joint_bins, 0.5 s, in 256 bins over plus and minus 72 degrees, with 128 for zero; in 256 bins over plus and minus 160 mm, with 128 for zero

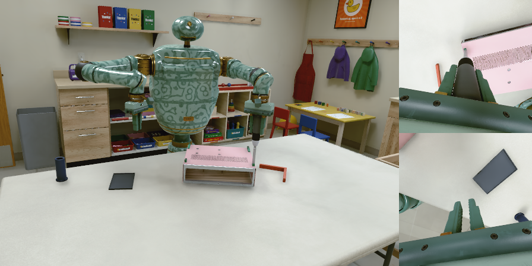R joints 88 67 -88 121 -129 106 -29, 400 -299 218, 0 0 -100, 77 -64 0, 14. L joints 91 14 -77 46 116 -116 24, 634 170 253, 1 0 -100, -71 -71 -1, 33. Torso joints 344. Base. Camera 1702 -395 600, -92 27 -30, 27 96 4

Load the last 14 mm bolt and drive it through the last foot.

128 128 128 128 128 128 128 32 128 128 128 128 128 128 128 0 128 128 128 128
